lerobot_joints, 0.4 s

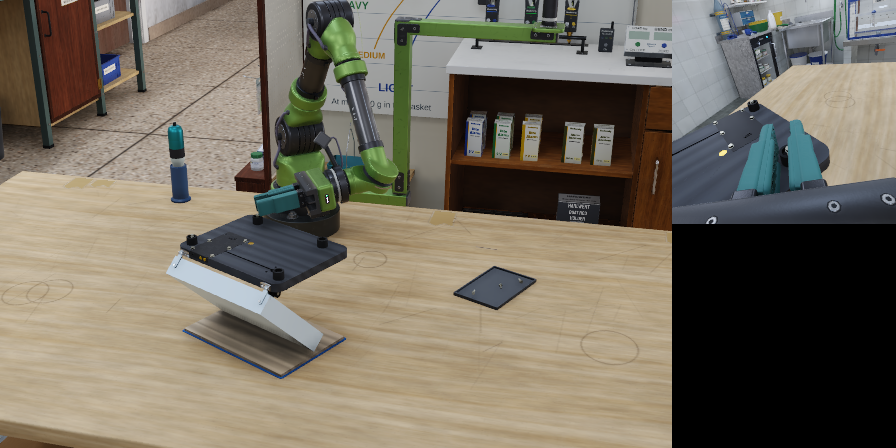R joints -40 25 1 123 -110 108 -66, 368 44 204, 50 -85 -16, -86 -50 0, 14. Camera 1824 575 840, -88 -24 -40, -26 97 -1
{"j1.pos": -40.5, "j2.pos": 25.1, "j3.pos": 1.3, "j4.pos": 122.5, "j5.pos": -110.4, "j6.pos": 107.8, "j7.pos": -65.7, "grip.pos": 15}

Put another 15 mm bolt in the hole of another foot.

{"j1.pos": -41.8, "j2.pos": 23.1, "j3.pos": 1.1, "j4.pos": 122.2, "j5.pos": -110.1, "j6.pos": 109.4, "j7.pos": -68.5, "grip.pos": 15}
